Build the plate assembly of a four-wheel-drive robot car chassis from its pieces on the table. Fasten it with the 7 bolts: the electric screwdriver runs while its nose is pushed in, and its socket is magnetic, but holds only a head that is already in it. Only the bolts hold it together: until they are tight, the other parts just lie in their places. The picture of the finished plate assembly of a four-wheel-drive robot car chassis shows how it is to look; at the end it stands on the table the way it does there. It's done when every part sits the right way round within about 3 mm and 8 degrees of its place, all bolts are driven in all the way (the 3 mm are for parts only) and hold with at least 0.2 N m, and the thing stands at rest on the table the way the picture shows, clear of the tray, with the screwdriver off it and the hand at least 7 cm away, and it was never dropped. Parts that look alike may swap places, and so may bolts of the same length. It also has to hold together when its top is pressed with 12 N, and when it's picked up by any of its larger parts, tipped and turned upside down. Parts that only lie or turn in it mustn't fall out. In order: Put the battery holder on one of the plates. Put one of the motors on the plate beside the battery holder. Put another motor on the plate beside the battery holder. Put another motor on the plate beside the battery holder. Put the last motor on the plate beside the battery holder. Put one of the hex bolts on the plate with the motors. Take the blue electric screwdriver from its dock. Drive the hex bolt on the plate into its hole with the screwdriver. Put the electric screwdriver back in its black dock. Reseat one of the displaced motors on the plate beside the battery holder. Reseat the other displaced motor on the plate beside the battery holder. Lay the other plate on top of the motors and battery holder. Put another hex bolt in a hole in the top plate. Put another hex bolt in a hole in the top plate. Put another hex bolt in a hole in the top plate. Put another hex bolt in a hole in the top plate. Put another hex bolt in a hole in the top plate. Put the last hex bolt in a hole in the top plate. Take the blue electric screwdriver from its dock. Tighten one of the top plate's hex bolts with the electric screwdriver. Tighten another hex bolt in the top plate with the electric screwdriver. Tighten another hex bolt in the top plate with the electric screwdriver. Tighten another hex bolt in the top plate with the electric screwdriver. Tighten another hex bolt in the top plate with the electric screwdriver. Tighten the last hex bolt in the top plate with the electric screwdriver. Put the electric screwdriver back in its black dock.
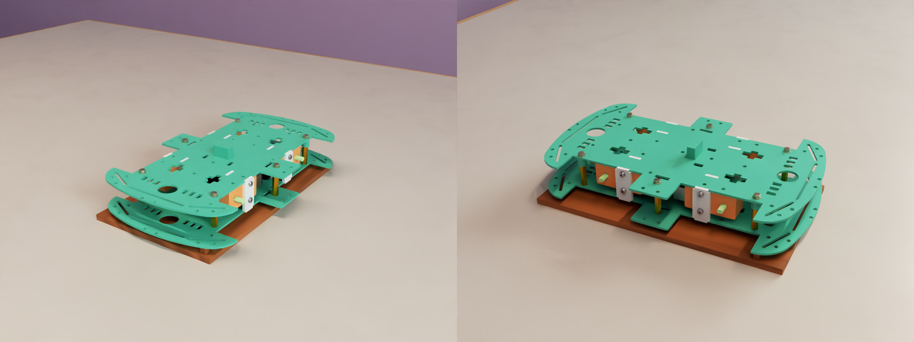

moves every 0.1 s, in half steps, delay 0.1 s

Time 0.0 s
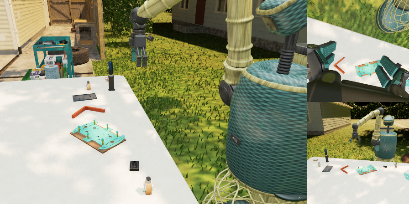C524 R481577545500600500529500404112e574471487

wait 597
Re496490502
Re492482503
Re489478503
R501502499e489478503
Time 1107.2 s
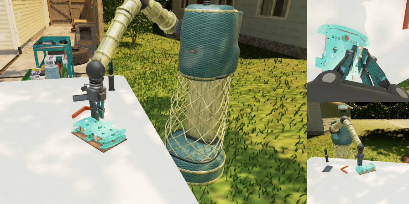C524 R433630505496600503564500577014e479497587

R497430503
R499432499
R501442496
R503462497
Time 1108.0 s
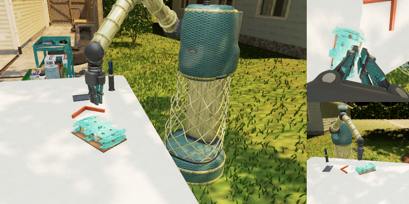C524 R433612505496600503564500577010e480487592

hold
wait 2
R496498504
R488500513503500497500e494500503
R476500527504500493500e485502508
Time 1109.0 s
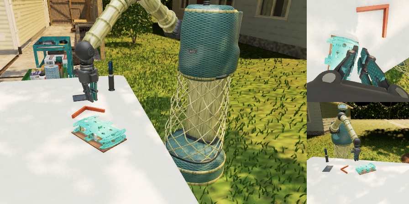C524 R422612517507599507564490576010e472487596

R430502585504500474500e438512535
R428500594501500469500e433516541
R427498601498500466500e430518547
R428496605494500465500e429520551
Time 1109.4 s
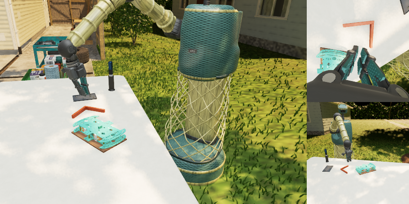C524 R406612537529595508560475576010e458490605

R428494608490500464500e429520557
R431492611484500464500e429522560
R433490609479500464500e431524561
R437490608476500464500e434528564
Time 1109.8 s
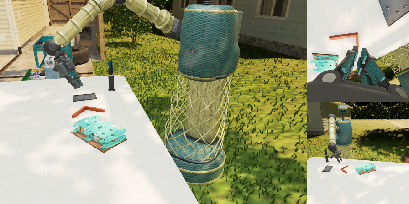C524 R391611561553585497552470580010e443494618

R440488605473502467500e438528565
R442488602470502473500e444528565
R445486599468502476500e449526565
R452484594467504480500e452526562
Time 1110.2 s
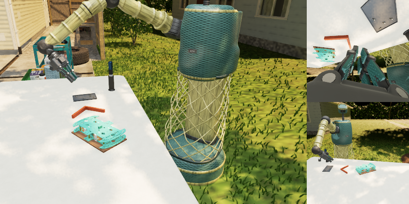C524 R379608583569569479548478585010e431500632

R457486585468504484500e459522557
R462488577471504487500e464524551
R468488565474504490500e471522544
R474490555477502493500e478518536
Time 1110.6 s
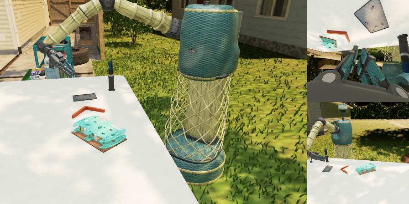C524 R370605600574556463549493587010e423504644

R482490543483502495500e483514528
R489494530489502498500
R495496514493502499500
R499496504e497502500
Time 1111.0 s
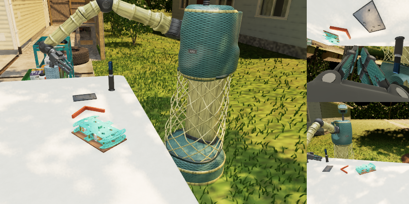C524 R367604607575550456550500586010e421506649

hold
hold
hold
hold
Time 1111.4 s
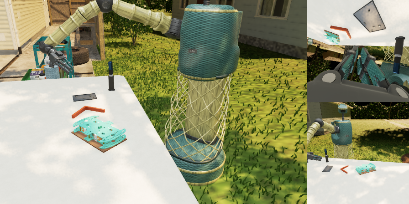C524 R367604607575550456550500586010e421506648

R503500500
R503508500e496506507
R503520500e491512516
R501538501e480522531
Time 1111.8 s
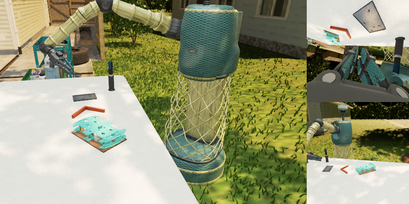C524 R367606607575550456550500586010e421506649

R500554500e475534539
R499574501
R500584500
R501578499
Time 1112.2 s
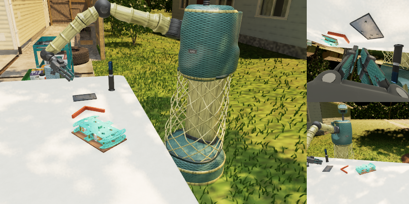C524 R367621607575550457550500587010e415518655

R503566500
R501542501
R503522500
R503508500
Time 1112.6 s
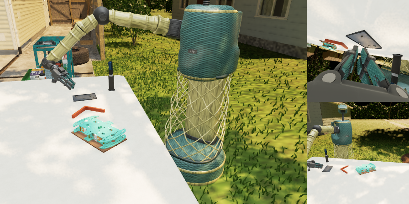C524 R367632607575550456550500586010e414526654

hold
hold
hold
hold
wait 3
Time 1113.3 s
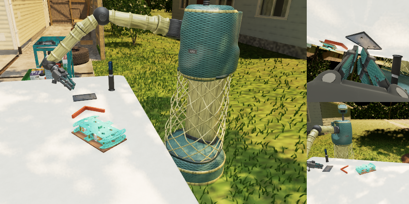C524 R367632607575550456550500586010e414526654

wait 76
R506502497
R512508492
R519518488e505504483
R525530485
R526536486
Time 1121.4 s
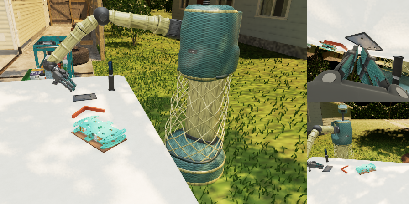C524 R370635605575550456550500586010e414527651

R521534489
R514524494
R508514497
R504508501
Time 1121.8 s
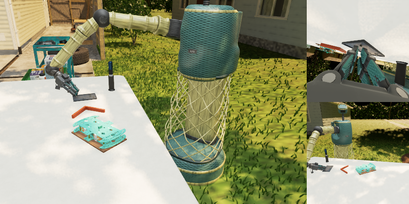C524 R373642603575550456550500586010e414530650

hold
hold
R500500500500500500495
R500496500500500500495
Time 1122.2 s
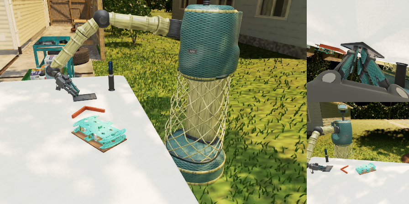C524 R373643604575550456550500586010e414530650

R500498500500500500492
hold
R503500500
hold
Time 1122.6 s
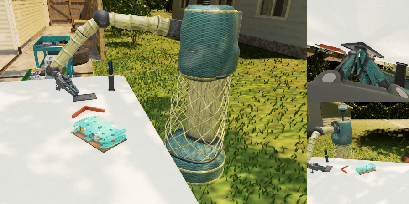C524 R373643604575550456550500586005e414530651

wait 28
R503496500
R503490500
R500478500
R500464500e506472497
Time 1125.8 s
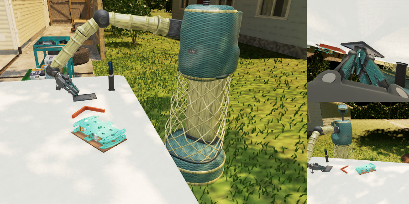C524 R373641604575550456550500586005e414528651

R501444499
R503424497
R503414500
R506412503e515432508
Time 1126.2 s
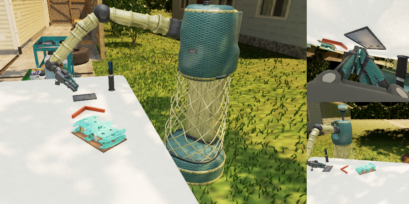C524 R373631604575550456551500586005e416520652

R504422501
R503432500
R500452500
R500468500
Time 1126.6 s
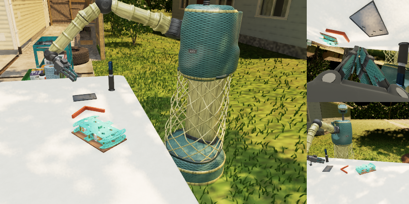C524 R374613604575550456551500586006e419505655

R500484500
hold
R501498499
hold
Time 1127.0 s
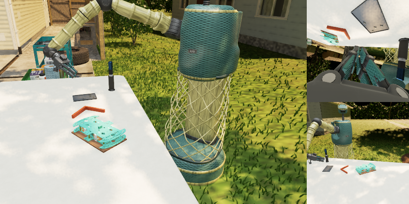C524 R374610604575550456550500586005e419504655

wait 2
R503500497501498501500
R504500484503498503500
R507500466505496507500
R510500447508494512500e513488474
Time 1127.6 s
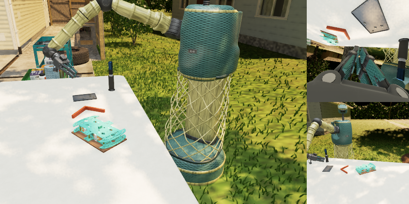C524 R374610602575551458549500587005e420504652

R514502429508494518500e516484471
R515502416510496522500e521482465
R520504404512498525500e526478459
R522502396514500526500e530474455
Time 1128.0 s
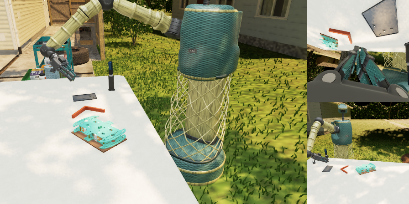C524 R376611586569563465546500589005e424501645

R527502387516504530500e536470449
R531504380516506533500e543470444
R535504375517508535500e549472437
R538504378519510533500e554476432
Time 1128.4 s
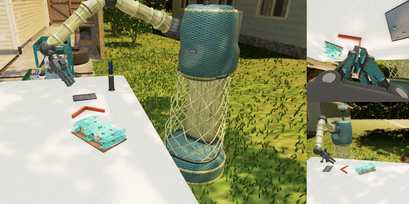C524 R382613561553580472548499588005e433496632

R541502383517510532500e556480429
R542502389516510530500e558486428
R545500395515510528500e560494428
R546500399515510525500e562502426
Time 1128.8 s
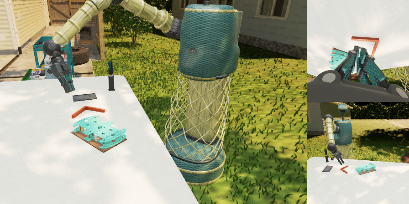C524 R390613536532593480554499584005e445494617

R548502403514510523500e563508428
R550500407514508521500e561514431
R551500411512506519500e561520434
R550498416511506518500e558526439
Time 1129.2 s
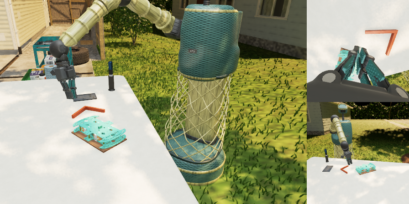C524 R399613518517598488559499581005e455496605

R550500421512506516500e555530442
R550498424511504515500
R549500431509504514500e546534453
R547500440508502512500
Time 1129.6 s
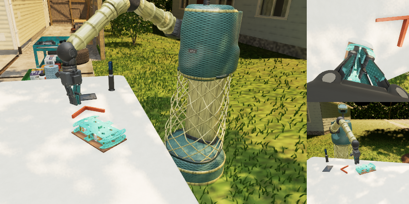C524 R411613499504600498562500578006e469504590

R540498447506502508500
R533496457505502507500e526530475
R525500469503502506500
R516498479502500504500
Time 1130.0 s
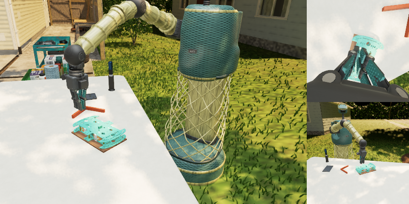C524 R419613488497600502564500577005e475511584

R509498490501500501500
R506500497
hold
hold
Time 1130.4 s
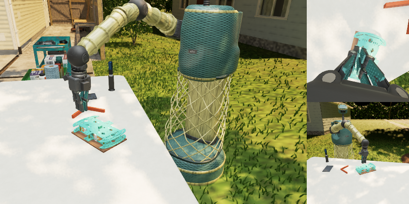C524 R421613486496600503564500577005e476512583

hold
hold
R500502500
R500510500
R499520501
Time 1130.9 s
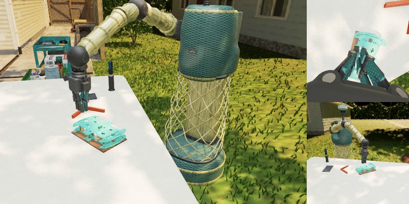C524 R421614486496600503564500577005e476512583

R499538501
R499552501
R500562500
R500558500
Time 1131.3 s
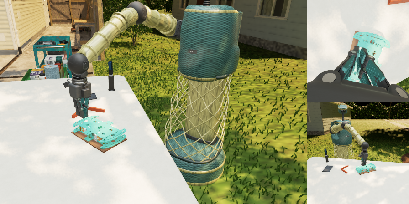C524 R420624486496600503564500577005e475519581

R500540500
R501522501
R503508500
hold
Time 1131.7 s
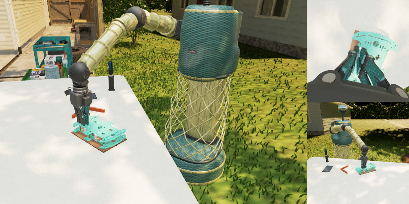C524 R420630486496600503564500577005e475523581

hold
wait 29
R499500501
R497502503
R494506503
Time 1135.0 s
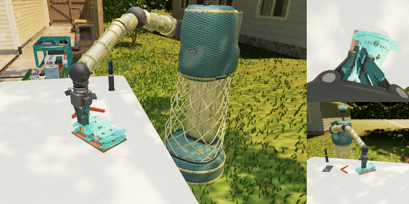C524 R420631486496600503564500577005e475523581

R493512505
R492514506
R495510506
R497506503
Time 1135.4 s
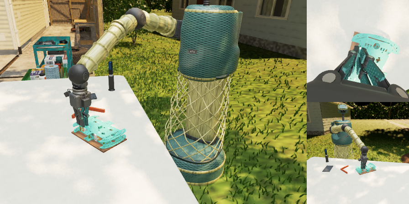C524 R419633487496600503564500577005e473524581

R501502501
R501502501501498499500
hold
R500502500500500500500
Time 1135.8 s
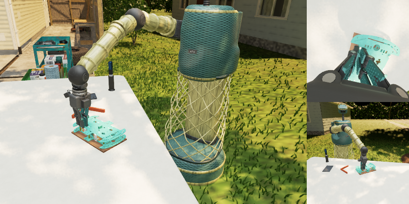C524 R419634488497600504563499578005e473525581

R501498501
hold
R500498500
R499502499
